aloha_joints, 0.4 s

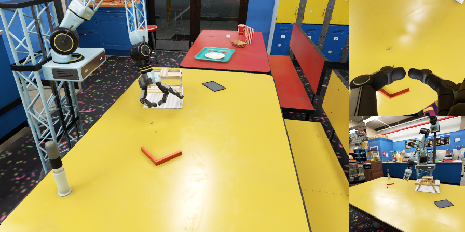R joints -23 36 -37 137 -58 -14 34, 568 -134 103, 30 -20 -93, 91 35 22, 4, tips 0 -15 158, 30 125 156, 0 13 160, -30 124 157. Torso joints 511. Base. Camera 825 -1326 729, -12 86 -49, 99 14 -1
[-0.393, 0.636, -0.653, 2.396, -1.006, -0.243, 0.600, 0.03, 0.000, -0.015, 0.158, 0.030, 0.125, 0.156, 0.000, 0.013, 0.160, -0.030, 0.124, 0.157, 0.511, 0.000, 0.000, 0.000]

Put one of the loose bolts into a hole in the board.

[-0.227, 0.744, -0.649, 2.261, -1.573, -0.321, 0.993, 0.03, 0.000, -0.015, 0.158, 0.030, 0.125, 0.156, 0.000, 0.013, 0.160, -0.030, 0.125, 0.157, 0.511, 0.000, 0.000, 0.000]
